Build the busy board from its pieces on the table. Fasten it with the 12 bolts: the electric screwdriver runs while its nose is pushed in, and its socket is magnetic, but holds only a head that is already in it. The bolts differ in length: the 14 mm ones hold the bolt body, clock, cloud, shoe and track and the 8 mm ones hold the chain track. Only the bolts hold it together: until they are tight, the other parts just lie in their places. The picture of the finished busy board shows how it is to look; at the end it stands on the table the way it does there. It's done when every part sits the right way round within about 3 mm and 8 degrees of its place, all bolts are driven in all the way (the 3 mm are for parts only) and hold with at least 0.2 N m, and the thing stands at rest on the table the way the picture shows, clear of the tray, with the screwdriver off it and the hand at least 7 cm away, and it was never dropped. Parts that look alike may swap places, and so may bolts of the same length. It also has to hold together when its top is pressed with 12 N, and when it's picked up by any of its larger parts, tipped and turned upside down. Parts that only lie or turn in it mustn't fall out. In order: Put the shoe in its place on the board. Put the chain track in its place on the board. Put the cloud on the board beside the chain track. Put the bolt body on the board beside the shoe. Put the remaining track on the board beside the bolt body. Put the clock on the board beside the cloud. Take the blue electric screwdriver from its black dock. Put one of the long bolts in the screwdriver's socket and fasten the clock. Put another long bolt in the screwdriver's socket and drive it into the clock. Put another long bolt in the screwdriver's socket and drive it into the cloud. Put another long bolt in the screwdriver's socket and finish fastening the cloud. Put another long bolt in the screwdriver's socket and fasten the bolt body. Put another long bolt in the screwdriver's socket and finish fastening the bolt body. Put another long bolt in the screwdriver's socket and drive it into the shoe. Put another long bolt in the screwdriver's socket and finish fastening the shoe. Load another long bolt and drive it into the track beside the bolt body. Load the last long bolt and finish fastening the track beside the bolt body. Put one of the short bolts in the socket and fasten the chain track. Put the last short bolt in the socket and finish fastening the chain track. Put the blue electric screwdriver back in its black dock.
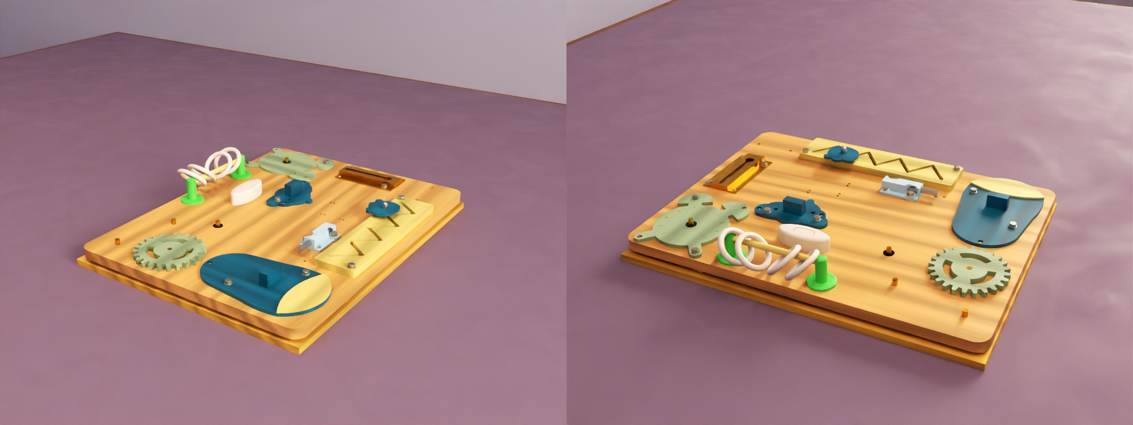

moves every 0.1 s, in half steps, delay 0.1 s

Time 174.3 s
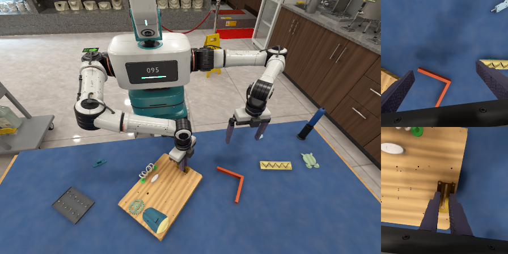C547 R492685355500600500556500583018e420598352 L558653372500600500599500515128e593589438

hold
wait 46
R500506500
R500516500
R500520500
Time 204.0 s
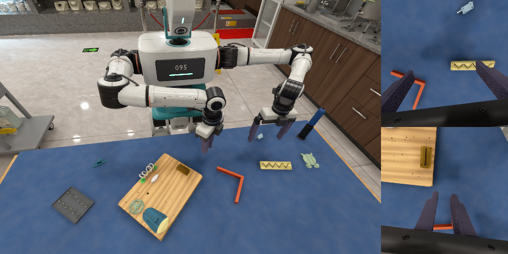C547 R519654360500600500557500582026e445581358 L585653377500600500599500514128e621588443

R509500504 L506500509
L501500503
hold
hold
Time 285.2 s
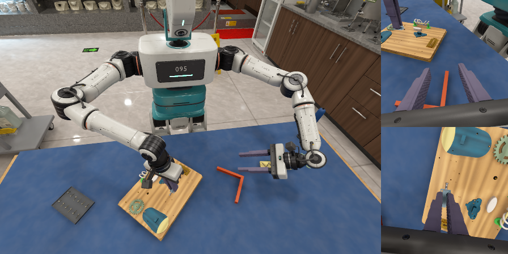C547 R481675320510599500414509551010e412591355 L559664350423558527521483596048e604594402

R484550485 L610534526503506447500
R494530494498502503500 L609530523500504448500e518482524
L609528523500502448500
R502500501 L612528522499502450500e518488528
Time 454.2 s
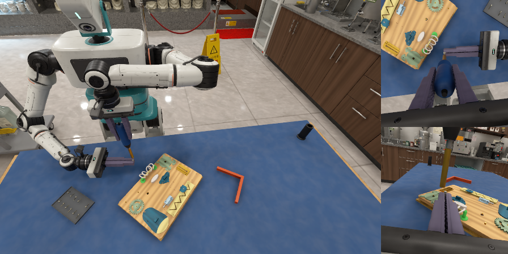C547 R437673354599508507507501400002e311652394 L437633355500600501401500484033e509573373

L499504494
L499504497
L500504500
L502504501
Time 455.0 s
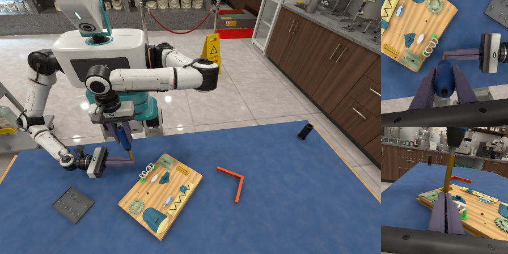C547 R437674354599509507507501400002e311652394 L437635353499600501401500484033e509575373

L502510501
R500492500499500497500
hold
hold
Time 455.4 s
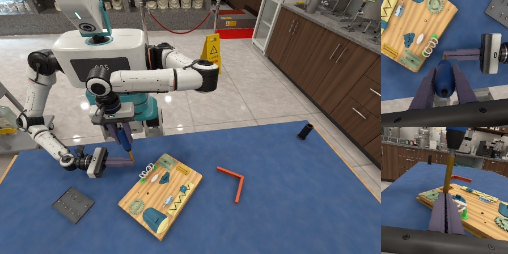C547 R437674354599509507507501400002e311652394 L437636353499600501401499484033e509575373

L500500500
L500492500
L499492502
L501498503
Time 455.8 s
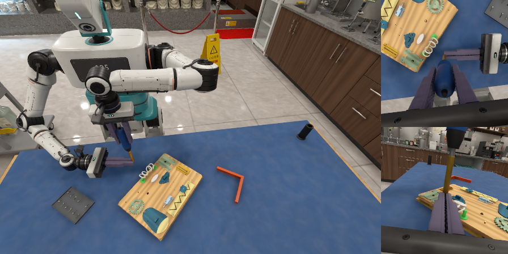C547 R437673354599508507507501400002e311652394 L437635353500600501401500484033e509574373

hold
hold
L500500500
R500500500
hold
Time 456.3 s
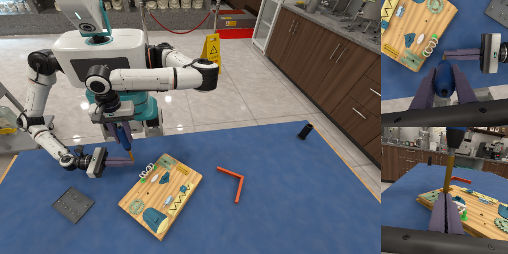C547 R437673354599508507507501400002e311652394 L437635354500600501401500484033e509575373

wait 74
R500500500500500500515
R500500500500500500510
hold
hold
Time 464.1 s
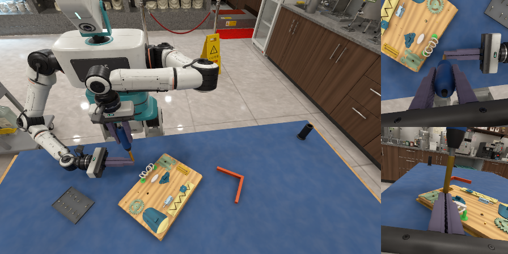C547 R437673354599508507507501400003e311652394 L437635354500600501401500484033e509575373

hold
hold
L500496500
R494500501 L500488500
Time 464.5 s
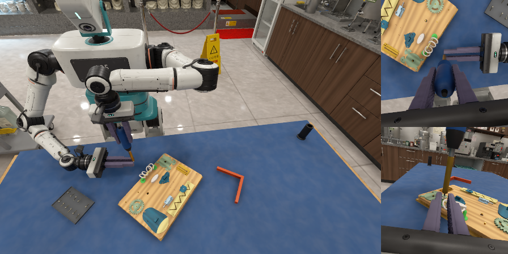C547 R437673354599508507507501400012e311652394 L437635354500600501401500484033e509575373

R486500500 L503480502
R475498498 L516484508
R469500497503500502503 L535496516
R472502492514502511500 L559522524e555510536
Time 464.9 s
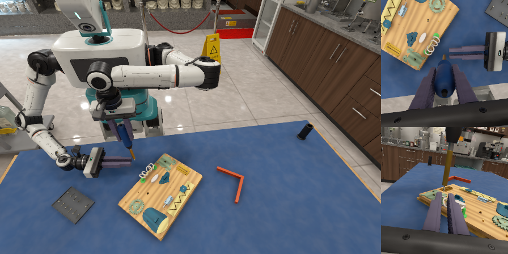C547 R432673354599509507507502400012e308651395 L441633355500600501401500484033e513574375

R476506485527504520500 L574546529
R470512476543506533495 L580554530501500498500
R462516471554508542500 L573552528
R456514469559512545500 L545544519
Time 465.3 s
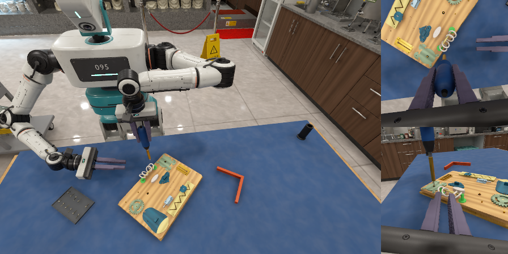C547 R425675349595529509499532405015e301638385 L457644362500600500401500484033e527580387

R456514469557516544505 L522534510
R458514473549518541500 L508518503
R465512477541518536500
R476506485527514525500
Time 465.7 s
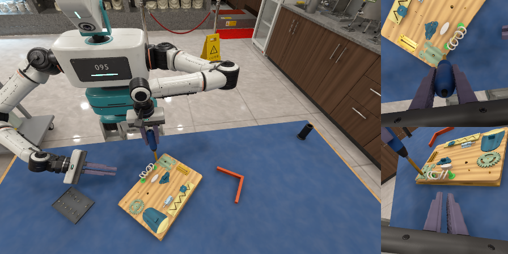C547 R417678343584553513473561425010e298625374 L460649363500600501401500484033e530583389

R483504489517510518500
R480506487522512521500
R471508482528520530500
R461510475536528540500
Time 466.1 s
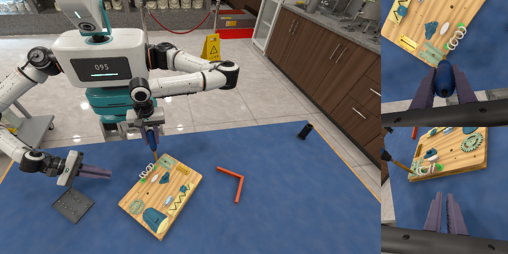C547 R411680339575565514454566441010e299619370 L460649363500600501401500484033e530583389

R458510473538532544500
R464508474529530536500
R473506483520524527500
R480504490513516520500
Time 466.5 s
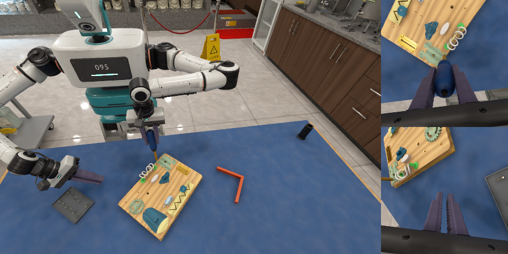C547 R403682334558580516427560469010e302613364 L460649363500600501401500484033e530583389

R483504489511516519500
R471506482518528528500
R460508474523538541500
R453508470523546548500e535466463
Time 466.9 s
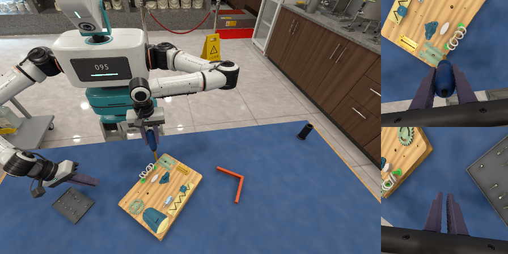C547 R397683330543589517411545492010e306609360 L460649363500600501401501484033e530583389

R448508469520552551500
R447506468517554551500
R453508470513548546500
R470518480508532531500
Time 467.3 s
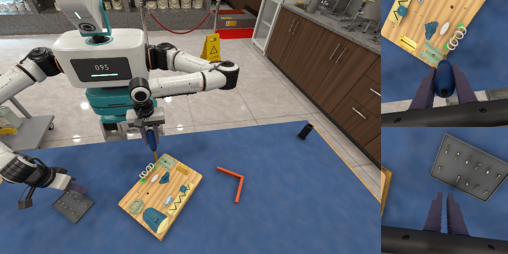C547 R386685323515597518406508533010e315603352 L460649363500600501401501484033e530583389

R482524491504518519500
R492516497
hold
L500498500
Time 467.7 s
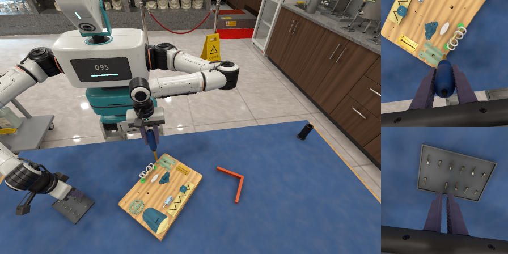C547 R384688322508598519408500540010e318604351 L460649363500600501401500484033e530583389

R500500500
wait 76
R499502497500502500500
R497512493500504500500 L498504499
R497522491500506500500 L496508500
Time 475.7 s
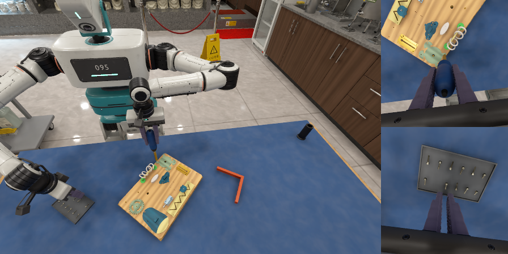C547 R383689322509598519409500541010e318604351 L460649363500600501401500484033e529584389

R497522493 L497506501
R499516497500502500500 L500502500
R499512497500502500500 L500502500
R501508498 L500502500
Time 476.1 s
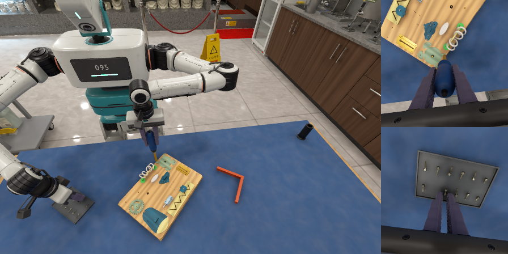C547 R383693321509598519410500544010e319606351 L459651363500600501401500484033e529584388

R500506500 L500502500
R500504500500500500503 L499502502
R500502500500500500503 L499502502
R500502500500500500503 L500502500
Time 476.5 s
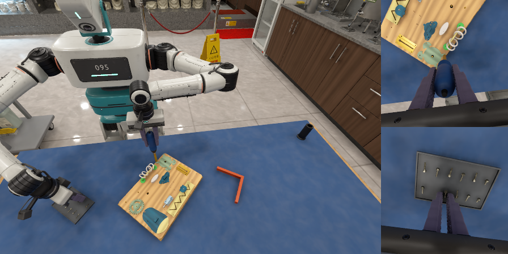C547 R383694320509598519410500544010e319607351 L459652363500600501401500484033e529585388

R500500500500500500503
R498500499500500500497
hold
hold
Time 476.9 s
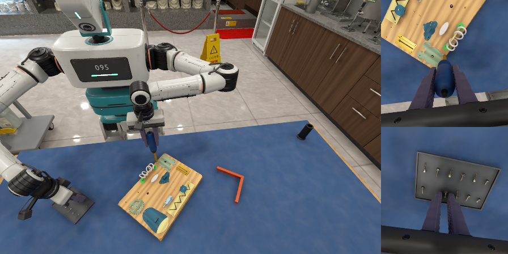C547 R383694320509598519410500544004e319607351 L459652363500600501401500484033e529585388

R498502499493500503500
R499502497490500505500
R499502497486500507500
R498502499483500508500
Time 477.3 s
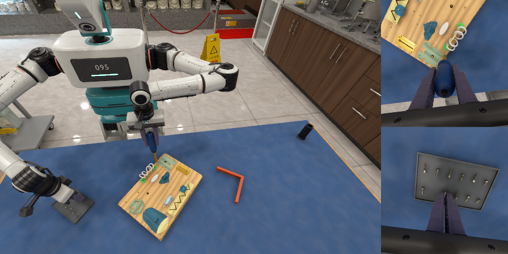C547 R383694320505599512410500544004e319606351 L459652363500600501401500484033e529585388

R500502500481500507500
R500502500483500508500
R498502499
R498502496
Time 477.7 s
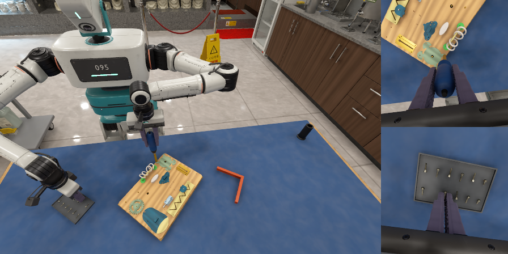C547 R383695320500600501410500544004e318605351 L459652363500600501401500484033e529585388

R498500496500500500500
hold
hold
R500500500500500500495
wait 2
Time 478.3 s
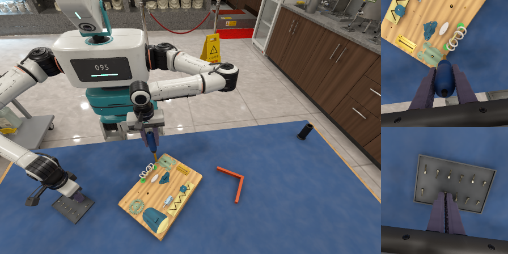C547 R382695319500600500410500544004e318605351 L459652363500600501401500484033e529585388

hold
hold
hold
hold
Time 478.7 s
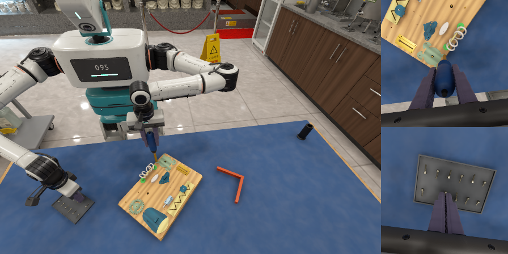C547 R382695319500600500410500544001e318605351 L459652363500600501401500484033e529585388

hold
hold
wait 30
R500496500 L500500500
R500486500 L500504500
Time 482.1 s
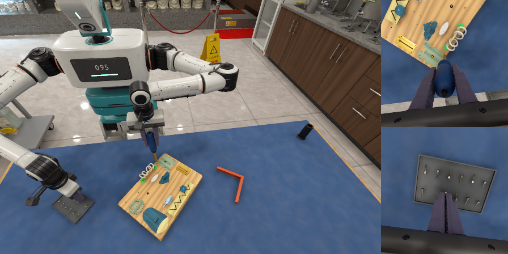C547 R382694319500600500410500544002e318605351 L459652363500600501401500484033e529585388

R505472503499492494500 L500508500
R513462506499482487500 L500508500
R526464515496466476500 L499506502
R541474524494452465500 L499508502
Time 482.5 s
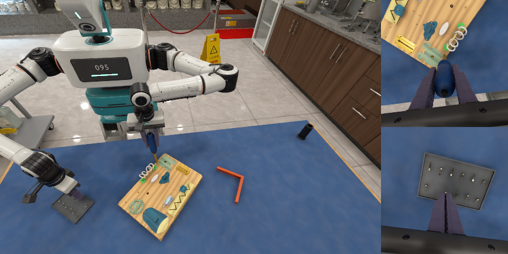C547 R385688320507600500406507535002e313602353 L459653363500600501401501484033e529586388

R553482532489444457500e452506531 L499508502
R559488533484442454500 L499508502499500502500
R563490536480442456500
R563490538476444456500 L500506500
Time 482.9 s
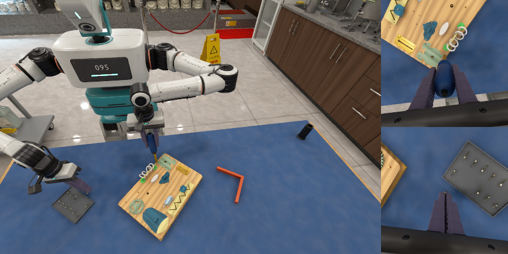C547 R397684327538593500408537492002e304605360 L459654363501600500401501484033e529586388

R562490537473446454500
R558488535470450454500
R558486535464452456500
R557486537458456454500
